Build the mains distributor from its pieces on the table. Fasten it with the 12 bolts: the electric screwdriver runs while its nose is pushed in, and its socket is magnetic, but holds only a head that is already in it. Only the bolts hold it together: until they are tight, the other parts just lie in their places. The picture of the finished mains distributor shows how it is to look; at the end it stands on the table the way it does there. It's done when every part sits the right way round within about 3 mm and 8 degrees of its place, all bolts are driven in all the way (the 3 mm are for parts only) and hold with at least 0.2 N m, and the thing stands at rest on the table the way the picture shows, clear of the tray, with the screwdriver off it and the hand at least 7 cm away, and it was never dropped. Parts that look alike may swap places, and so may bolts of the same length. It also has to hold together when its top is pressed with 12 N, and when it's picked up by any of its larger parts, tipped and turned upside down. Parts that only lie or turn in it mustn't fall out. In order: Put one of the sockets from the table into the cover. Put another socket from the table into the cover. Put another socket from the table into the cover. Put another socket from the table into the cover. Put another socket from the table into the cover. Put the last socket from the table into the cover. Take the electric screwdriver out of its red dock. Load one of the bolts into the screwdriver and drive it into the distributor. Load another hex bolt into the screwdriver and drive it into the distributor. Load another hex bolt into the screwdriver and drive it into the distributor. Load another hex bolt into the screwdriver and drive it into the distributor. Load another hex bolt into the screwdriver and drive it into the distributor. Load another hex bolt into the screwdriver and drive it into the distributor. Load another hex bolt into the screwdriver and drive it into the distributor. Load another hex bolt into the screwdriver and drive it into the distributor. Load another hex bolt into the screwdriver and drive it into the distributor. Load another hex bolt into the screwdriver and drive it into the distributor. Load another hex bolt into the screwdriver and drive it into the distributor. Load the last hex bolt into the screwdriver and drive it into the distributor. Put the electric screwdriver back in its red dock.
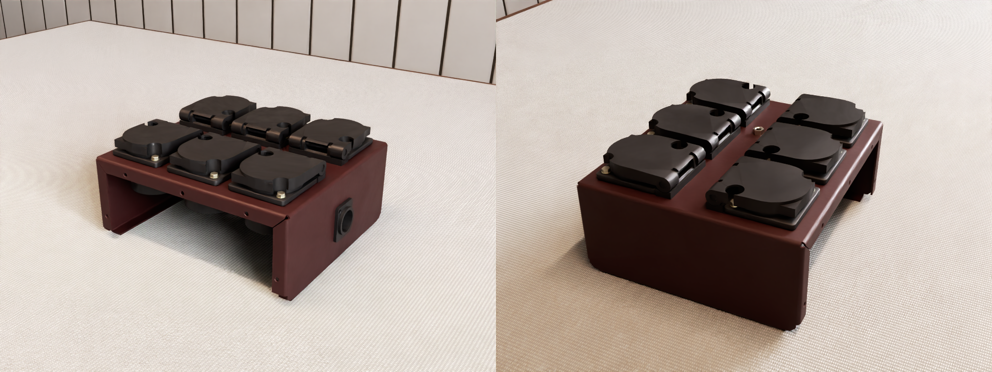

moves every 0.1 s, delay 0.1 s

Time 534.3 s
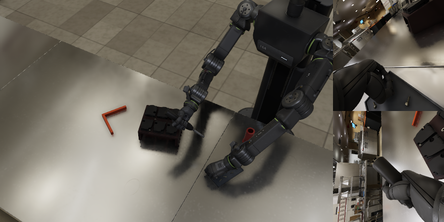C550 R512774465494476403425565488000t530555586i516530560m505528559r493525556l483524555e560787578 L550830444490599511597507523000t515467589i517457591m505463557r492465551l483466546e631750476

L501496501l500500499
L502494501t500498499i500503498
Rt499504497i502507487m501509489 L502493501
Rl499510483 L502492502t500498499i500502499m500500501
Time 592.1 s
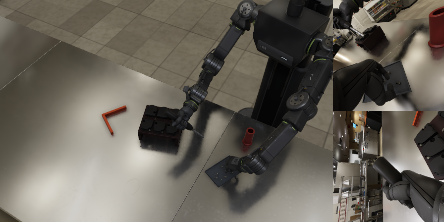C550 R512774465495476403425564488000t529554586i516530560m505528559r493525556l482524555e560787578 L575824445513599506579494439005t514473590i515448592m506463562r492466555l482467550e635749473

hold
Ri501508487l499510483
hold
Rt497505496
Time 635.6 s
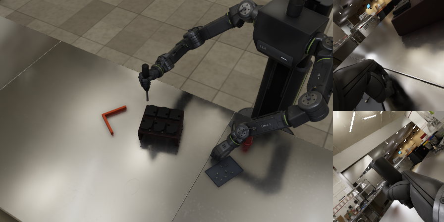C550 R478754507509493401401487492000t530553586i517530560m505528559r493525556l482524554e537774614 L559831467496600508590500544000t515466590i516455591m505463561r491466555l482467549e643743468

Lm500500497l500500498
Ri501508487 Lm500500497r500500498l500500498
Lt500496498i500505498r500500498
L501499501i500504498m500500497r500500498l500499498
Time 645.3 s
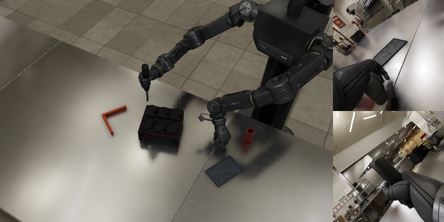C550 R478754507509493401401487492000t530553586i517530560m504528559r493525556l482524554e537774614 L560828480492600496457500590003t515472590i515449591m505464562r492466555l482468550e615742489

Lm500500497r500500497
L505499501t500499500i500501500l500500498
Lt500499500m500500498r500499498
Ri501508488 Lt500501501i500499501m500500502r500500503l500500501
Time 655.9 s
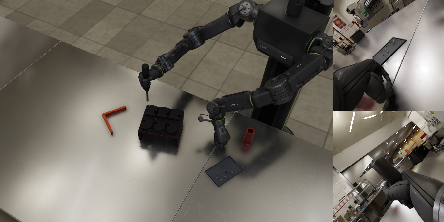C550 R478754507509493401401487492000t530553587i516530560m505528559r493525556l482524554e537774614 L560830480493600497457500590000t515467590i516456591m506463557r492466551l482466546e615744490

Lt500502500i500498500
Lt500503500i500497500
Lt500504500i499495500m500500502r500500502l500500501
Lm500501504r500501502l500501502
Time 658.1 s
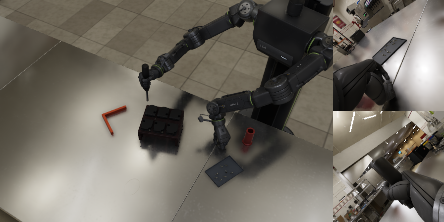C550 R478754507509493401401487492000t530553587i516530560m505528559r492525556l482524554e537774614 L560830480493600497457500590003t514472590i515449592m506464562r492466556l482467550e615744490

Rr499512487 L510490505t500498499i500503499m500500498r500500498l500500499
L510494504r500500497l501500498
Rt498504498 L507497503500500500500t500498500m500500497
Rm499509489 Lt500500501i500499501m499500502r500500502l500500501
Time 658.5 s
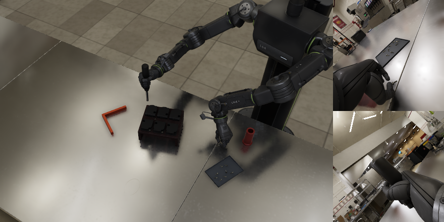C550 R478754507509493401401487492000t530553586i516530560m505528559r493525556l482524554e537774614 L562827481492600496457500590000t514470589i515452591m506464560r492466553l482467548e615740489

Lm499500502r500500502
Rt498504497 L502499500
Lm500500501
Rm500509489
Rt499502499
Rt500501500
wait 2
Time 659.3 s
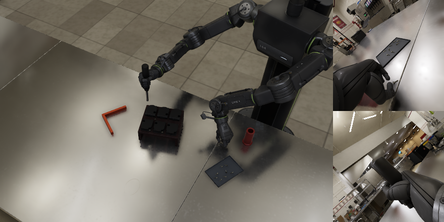C550 R478754507509493401401487492000t530553586i517530560m505528559r493525556l482524554e537774614 L563827481493600497457500590000t514470590i515451592m505464562r492466555l482467550e616740488

hold
Rt498503499
hold
Rt498504498
Rt499503498
Rt499502499
hold
Rt499502498m500509489
Rt499503498
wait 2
Rt499504498
Ri502508487
Rt498504498
Rt499503498
Rt499502499
Rt499501499
hold
L501499500500501500500
L500500500500503500500
L498501499500505500500
L498501499500506501500
L497501498500507501500
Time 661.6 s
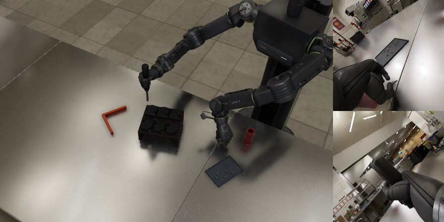C550 R478754507509493401401487492000t530553586i517530560m505528559r493525556l482524554e537774614 L562827481493600497460500592000t514470590i515451592m505464562r492466555l482467550e616740488

Ri501508488 L498501498500507501500
L498501498500507500500
L498502498500506500500
L499503498500505500500
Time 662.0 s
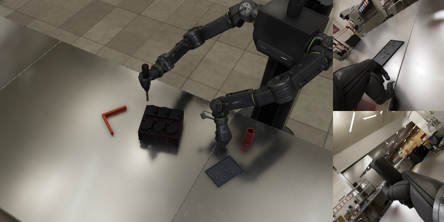C550 R478754507509493401401487492000t530553586i517530560m505528559r493525556l482524554e537774614 L561828481492600498468500595000t514470590i515451592m505464562r492466555l482467550e616740488

L500505499500504500500
L501506500
L501505500
L501504500
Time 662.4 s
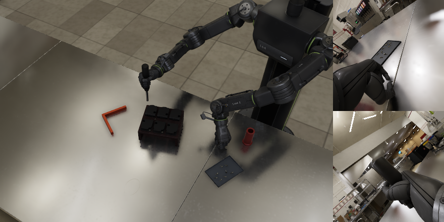C550 R478754507509493401401487492000t530553586i517530560m505528559r493525556l482524554e537774614 L560830480492600498472500596000t514470590i515451592m505464562r492466555l482467550e616741488

hold
L502501500
hold
hold
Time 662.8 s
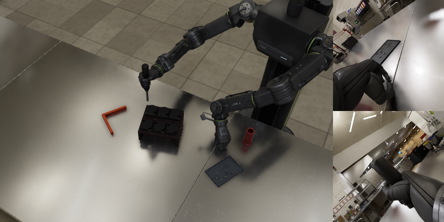C550 R478754507509493401401487492000t530553586i517530560m505528559r493525556l482524554e537774614 L560831480492600498472500596000t514470590i515451592m505464562r492466555l482467550e616741488

hold
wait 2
Li499500500
Lt500501500
Ri501508488 Li499499501
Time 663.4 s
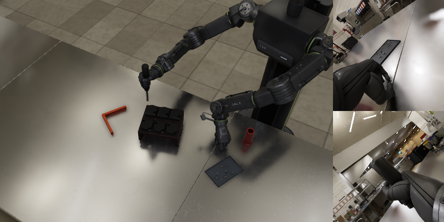C550 R478754507509493401401487492000t530553586i517530560m505528559r493525556l482524554e537774614 L560831480492600498472500596000t514470590i515451591m505464562r492466555l482467550e616742488

Lt500501501
L501500500
L500500500t500497500i500503500
Lt500495500i500505500
hold
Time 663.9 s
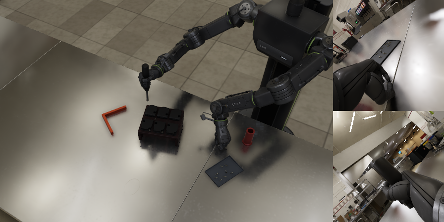C550 R478754507509493401401487492000t530553586i517530560m505528559r493525556l482524554e537774614 L560831480492600498472500596000t514470590i515451592m505464562r492466555l482467550e616742488

Lt500496500i500505500
Lt500499500i500502500
Lt500499499i500502499
L501501501t501497498i501503498m500500498r499499498l500500499
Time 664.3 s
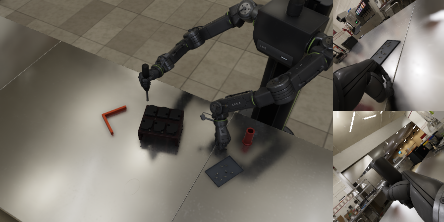C550 R478754507509493401401487492000t530553586i517530560m505528559r493525556l482524554e537774614 L560830480492600498472500596000t514466591i516455592m505464562r492466555l482467550e616742488

Lm500500497r500500498l501500498
Li501504498r500500497
Lm500500497l501500498
hold
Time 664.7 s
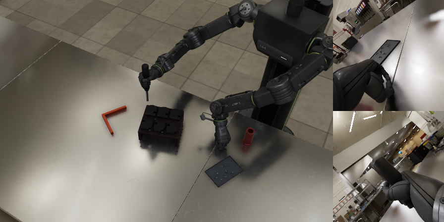C550 R478754507509493401401487492000t530553586i517530560m505528559r493525556l482524554e537774614 L560831480492600498472500596000t515466590i516455591m505464560r492466553l482467548e616742488

Lr500499498l500499499
L501499500m500499498l500499499
Ll500499498
L501497500i500503499m500499498r499499498
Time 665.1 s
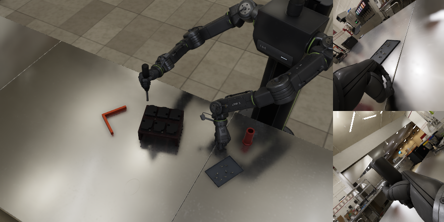C550 R478754507509493401401487492000t530553586i517530560m505528559r493525556l482524554e537774614 L560831480492600498472500596000t515466590i516455591m505463557r492465551l482466546e616742488

L501495500
L501493500t500498499
L501493500
Lm500500501r500500501
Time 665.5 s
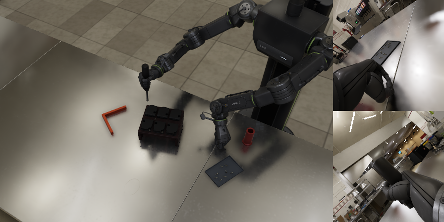C550 R478754507509493401401487492000t530553586i517530560m505528559r493525556l482524554e537774614 L560829480492600498472500596000t515466590i516455592m505463555r491465549l482466545e616741488

L502497500
Li500502499l500500501
hold
hold
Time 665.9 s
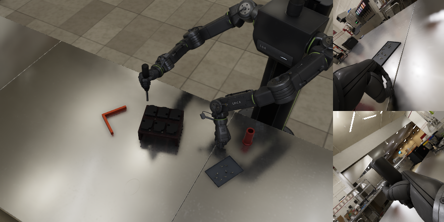C550 R478754507509493401401487492000t530553586i517530560m505528559r493525556l482524554e537774614 L560828480492600498472500596000t515466590i516455592m505463556r491465550l482466545e616740488

Lt500499499
Lm500500501
hold
hold
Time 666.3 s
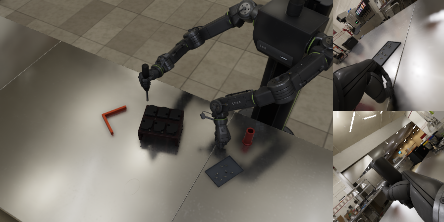C550 R478754507509493401401487492000t530553586i517530560m505528559r493525556l482524554e537774614 L560828480492600498472500596000t515466590i516456592m505463556r491465550l482466546e616740488

Lr500501501
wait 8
Ri500508488
hold
Rt499502499
Rt499503499
Ri501508488
hold
Rt499503498
Rt499504498
hold
hold
Ri502508487
Rt498504497
hold
Rt499503498m500509490 L501497500500499501500
Rt499501499 L501495500500497501500t501498500i501502498
L502494499500493500500
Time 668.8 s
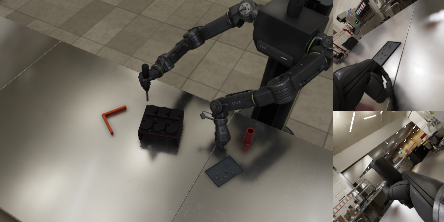C550 R478754507509493401401487492000t529554586i517530560m505528559r493525556l482524554e537774614 L560828480492600498472500596000t514466590i516456592m505463557r491466551l482466546e616740488

L502495499500490500500
L502499499500489500500
Rt499502500m500509489 L501502499500491500500
L501505499500494500500t500498499
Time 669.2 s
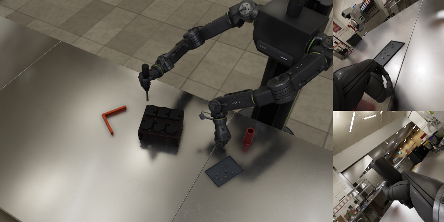C550 R478754507509493401401487492000t530553586i517530560m505529560r493525556l482524554e537774614 L560827480492600497463500593000t515466591i517456591m505463557r491466551l482466546e616741488

L501507499i500502499
L502507500
hold
Lt500499500i500501500
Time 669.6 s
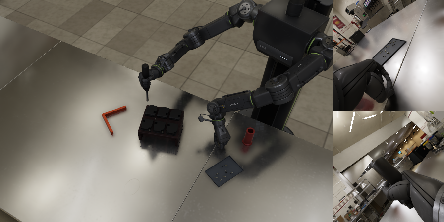C550 R478754507509493401401487492000t530553587i517530560m505529560r493525556l482524554e537774614 L560829479492600497458500591000t515466591i516456591m505463557r491466551l482466546e615743490

Lt500501500i501500500
L501499500500499500500i500499500
Lt500502500i500498500
Lt500505500i499494500m500500502r500500502l500500501
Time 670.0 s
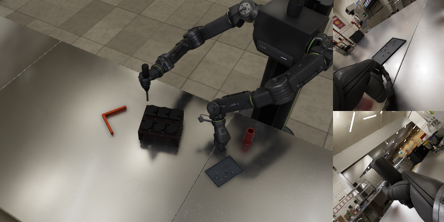C550 R478754507509493401401487492000t530553587i517530560m505529560r493525556l482524554e537774614 L560830479492600497458500591000t515467591i517456591m505463557r491466551l482466546e615744490

Lm500501503
Lm500501504l500500502
Ri501508487 Li499498501r500500502
Lm500500502
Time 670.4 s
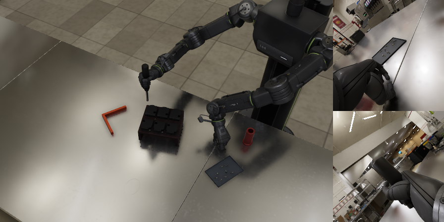C550 R478754507509493401401487492000t530553587i517530560m505529560r493525556l482524554e537774614 L560830479493600497457500590002t515472591i516450591m505464560r491466553l482466547e615744490

Lr500500502l500500501
Rm499509489r499512487
hold
hold
Ll501500501
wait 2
Ll500501500
hold
Ll500501501
Rm500509488 L502498501i500501500
L503492501
L505489502t500499499i500501499e501489497
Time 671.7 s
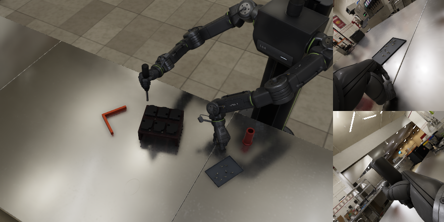C550 R478754507509493401401487492000t530553587i516530560m504528559r493525556l482524554e537774614 L560830479493600497457500590003t515472591i515449592m505464562r491466555l482467550e615744490

L509489504t500497499i500503499m500500499r500500499l500500499
L511493505t500497499m500500498r500500498l500500498
L509497505m500500497r500500497l501500498
Lt500501501i500499501m500500502r500500501l500500501
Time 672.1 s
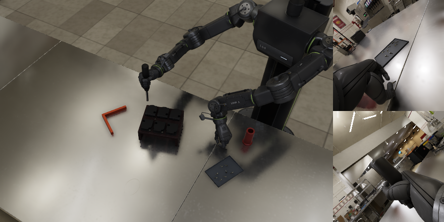C550 R478754507509493401401487492000t530553587i516530560m504528559r493525556l482524554e537774614 L562827480492600496457500590000t515470590i515451591m505464561r492466554l482467549e615740488

Rm500509489 Lm500500502
hold
L502499500m500500501
hold
hold
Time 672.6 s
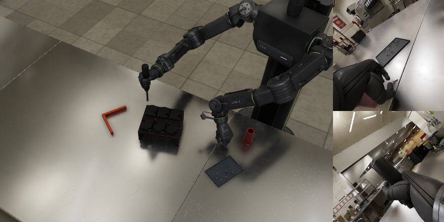C550 R478754507509493401401487492000t530553587i516530560m505528559r493525556l482524554e537774614 L562827481493600497457500590001t515471591i515450592m505464562r492466555l482467550e616740488

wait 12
Rr498512487
Ri501508488
hold
hold
Rt499503498
hold
hold
Rt498504497
hold
hold
Rt498504498 L500500500500501500500
L499500499500503500500
L497501498500505500500
L496501497500507501500
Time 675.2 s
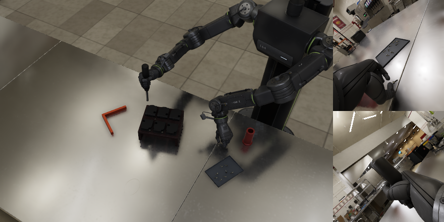C550 R478754507509493401401487492000t529554586i516530560m505528559r492525556l482524554e537774614 L562827481493600497458500591001t515471591i515450592m505464562r492466555l482467550e616740488

Rt498504497 L495502497500507501500
Rt498505497 L496503496500507501500
L497505497500506500500
L499507497e502510501
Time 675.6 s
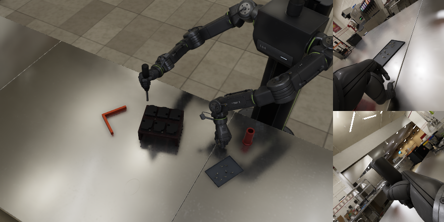C550 R478754507509493401401487492000t529554585i516530560m505528559r492525556l482524554e537774614 L560828480492600497465500594001t515471591i515450592m505464562r492466555l482467550e616740488

L500507499
Rr499512486 L502505500
L502503500
L502502500
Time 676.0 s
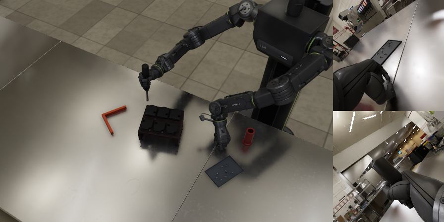C550 R478754507509493401401487492000t529554586i516530560m505528559r492525556l482524554e537774614 L560830479492600498469500595001t515471591i515450592m505464562r492466555l482467550e616743488

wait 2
Rr499512487
Rt498505497i502507487 Lt499499500
hold
Rt499503499 Li499500500
